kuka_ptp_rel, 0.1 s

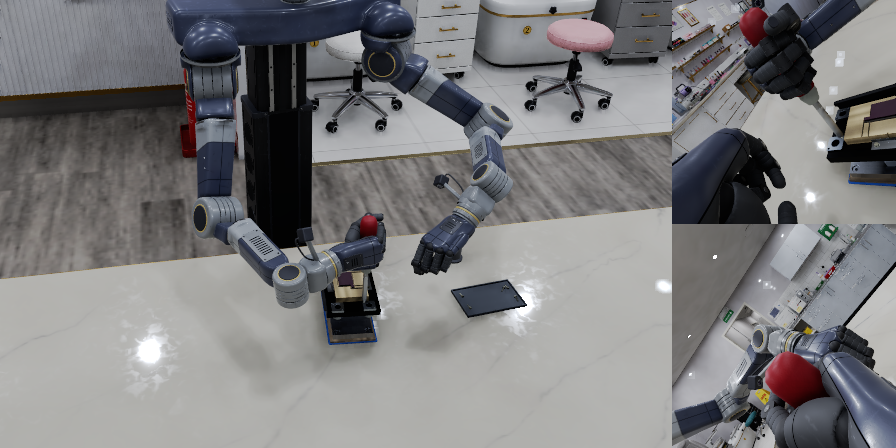R joints 13 37 -30 56 115 -93 -1, 447 25 259, -78 62 10, 63 77 8, 0, tips 35 63 103, 20 35 71, 5 36 68, -10 32 63, -22 31 60. L joints 52 59 -82 82 99 -54 -53, 533 109 154, 10 -27 -96, -36 89 -29, 5, tips 18 -32 106, 18 -62 108, 6 -43 74, -10 -40 66, -22 -39 60. Torso joints 590. Base. Camera 1620 -558 1149, -76 32 -57, 38 93 2

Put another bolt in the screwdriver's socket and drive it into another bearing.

R: PTP_REL {A1 0.00, A2 -0.09, A3 0.00, A4 -0.15, A5 -0.05, A6 -0.07, A7 -0.21}
L: PTP_REL {A1 -0.03, A2 0.00, A3 0.01, A4 -0.05, A5 0.01, A6 -0.01, A7 -0.02}
L: GRIP(5.0)
